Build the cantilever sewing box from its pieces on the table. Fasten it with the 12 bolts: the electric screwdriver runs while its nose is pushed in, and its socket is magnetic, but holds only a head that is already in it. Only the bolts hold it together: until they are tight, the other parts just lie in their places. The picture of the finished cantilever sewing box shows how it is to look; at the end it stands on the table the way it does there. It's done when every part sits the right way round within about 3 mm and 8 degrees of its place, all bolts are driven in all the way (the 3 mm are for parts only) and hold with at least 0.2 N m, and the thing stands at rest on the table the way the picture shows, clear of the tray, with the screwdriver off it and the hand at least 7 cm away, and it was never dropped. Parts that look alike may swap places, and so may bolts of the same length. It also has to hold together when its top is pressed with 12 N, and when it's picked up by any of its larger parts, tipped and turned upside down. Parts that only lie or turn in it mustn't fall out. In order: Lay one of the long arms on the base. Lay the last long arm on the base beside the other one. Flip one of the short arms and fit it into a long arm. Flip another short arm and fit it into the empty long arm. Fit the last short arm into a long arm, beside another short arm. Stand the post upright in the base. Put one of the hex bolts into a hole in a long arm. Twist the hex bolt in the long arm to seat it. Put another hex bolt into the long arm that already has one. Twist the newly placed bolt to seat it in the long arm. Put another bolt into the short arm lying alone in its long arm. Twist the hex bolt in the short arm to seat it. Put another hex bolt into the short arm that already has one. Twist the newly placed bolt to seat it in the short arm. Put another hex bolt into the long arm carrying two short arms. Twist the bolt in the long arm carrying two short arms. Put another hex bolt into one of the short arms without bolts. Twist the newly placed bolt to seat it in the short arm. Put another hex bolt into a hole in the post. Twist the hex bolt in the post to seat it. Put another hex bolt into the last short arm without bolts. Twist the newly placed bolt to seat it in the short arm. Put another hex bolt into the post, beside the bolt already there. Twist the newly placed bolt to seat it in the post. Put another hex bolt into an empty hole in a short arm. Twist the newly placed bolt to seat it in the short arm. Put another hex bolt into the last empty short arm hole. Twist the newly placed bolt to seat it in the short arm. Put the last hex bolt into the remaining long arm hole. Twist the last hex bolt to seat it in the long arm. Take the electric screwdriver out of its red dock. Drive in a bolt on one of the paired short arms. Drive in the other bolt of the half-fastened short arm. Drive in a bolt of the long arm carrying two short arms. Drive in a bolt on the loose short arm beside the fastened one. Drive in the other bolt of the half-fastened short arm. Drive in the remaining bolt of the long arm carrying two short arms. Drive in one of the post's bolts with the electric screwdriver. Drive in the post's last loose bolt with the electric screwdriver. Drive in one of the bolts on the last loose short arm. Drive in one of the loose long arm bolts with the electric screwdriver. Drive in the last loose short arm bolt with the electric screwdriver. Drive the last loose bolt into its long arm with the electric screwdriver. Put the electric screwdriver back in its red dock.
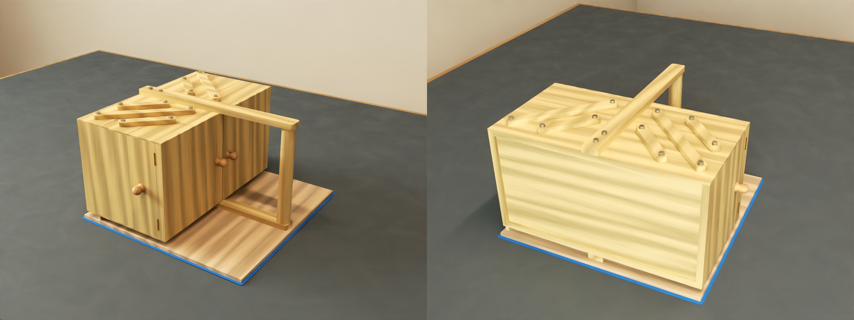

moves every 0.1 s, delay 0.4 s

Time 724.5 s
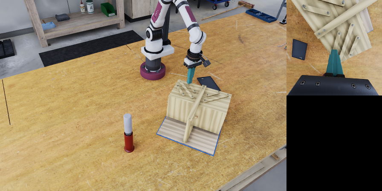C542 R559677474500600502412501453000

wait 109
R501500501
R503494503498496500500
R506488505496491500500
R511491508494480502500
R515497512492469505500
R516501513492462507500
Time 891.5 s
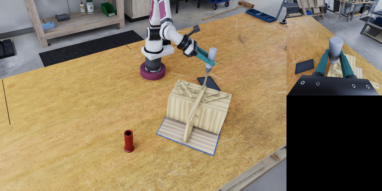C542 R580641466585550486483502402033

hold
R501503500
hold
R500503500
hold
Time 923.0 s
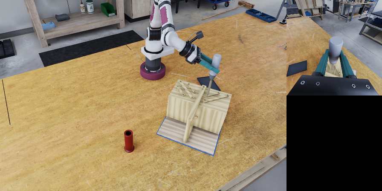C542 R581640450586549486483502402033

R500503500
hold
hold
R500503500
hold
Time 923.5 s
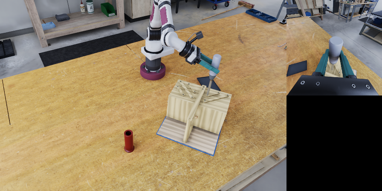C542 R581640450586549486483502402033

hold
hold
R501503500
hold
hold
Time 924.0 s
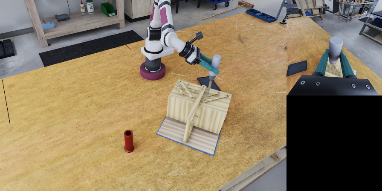C542 R581641450586549486483502402033

hold
hold
hold
hold
R500503500
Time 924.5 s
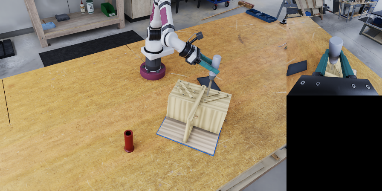C542 R581641450586549486483502402033

hold
R500503500
hold
R501503500
R501504500
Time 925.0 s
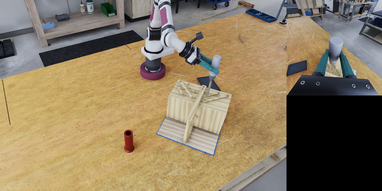C542 R581641450586549486483502402033

hold
hold
hold
hold
R500503500
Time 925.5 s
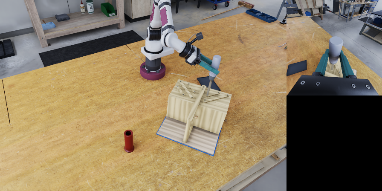C542 R581641450586549486483502402033

hold
hold
R501503500
hold
R500503500
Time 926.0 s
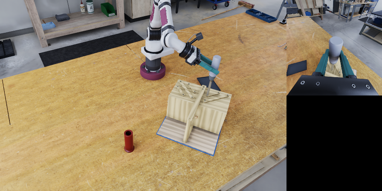C542 R581642450586549486483502402033

R500504500
hold
hold
hold
hold
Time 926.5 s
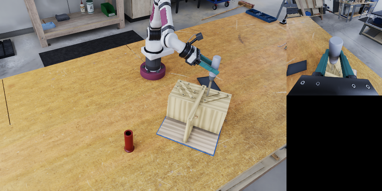C542 R581642450586549486483502402033

hold
R500504500
hold
hold
hold
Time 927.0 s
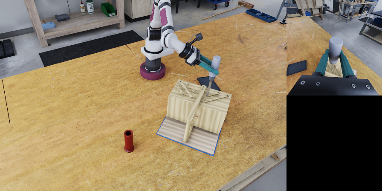C542 R581642450586549486483502402033

hold
hold
hold
R500504500
hold
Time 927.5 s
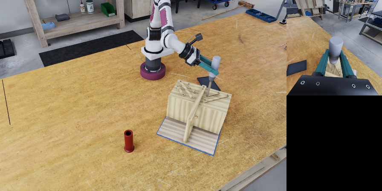C542 R581642450586549486483502402033

hold
hold
R501504500
hold
hold
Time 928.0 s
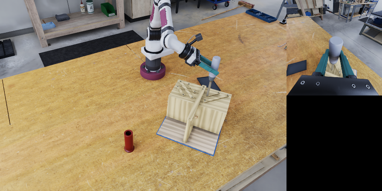C542 R581643450586549486483502402033

hold
hold
hold
hold
hold
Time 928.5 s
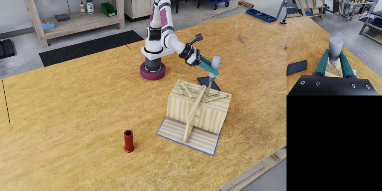C542 R581643450586549486483502402033

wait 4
R500503500
R500497499
R500489498
R497486490
R494483480
R493489476
R493496478
R496499487
R499499495
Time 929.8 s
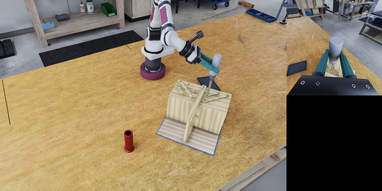C542 R580638447586550486483502401033

hold
hold
hold
hold
hold
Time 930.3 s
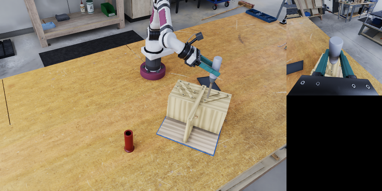C542 R578636440586549486483502402033

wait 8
R497501501
R494503502
R495504501500500501500
R498505500
R500504500
R500502500
R500502500
hold
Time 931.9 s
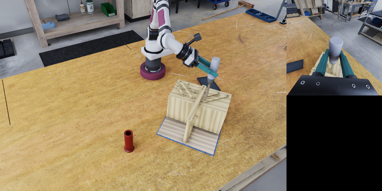C542 R576638440585550486483502402033

R500501500
R500501500
R500501500
R500501500
R500502500
